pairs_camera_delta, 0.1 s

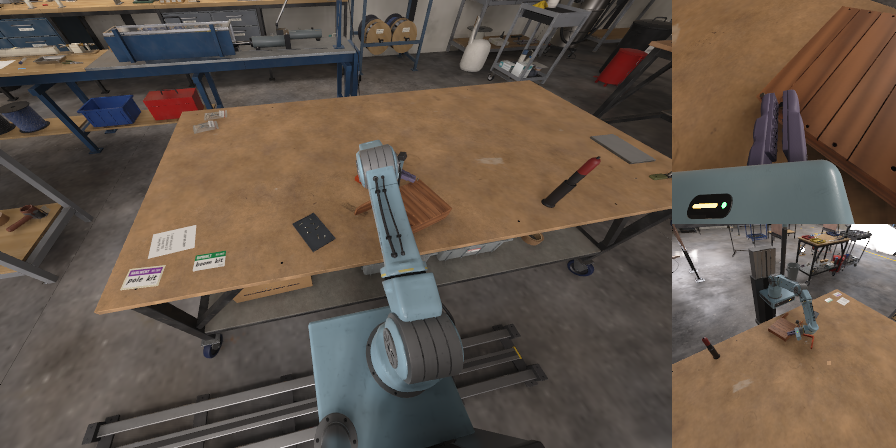R 303 -180 894, 92 39 1, -32 75 -57, 6. Base. Camera 675, 0 -61 -79

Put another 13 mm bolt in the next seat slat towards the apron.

position x=+0 y=+1 z=+0 rotation rx=+0.0 ry=-0.1 rz=+0.1 grip=-6 | base forward=+0 left=+0 turn_left=+0.0
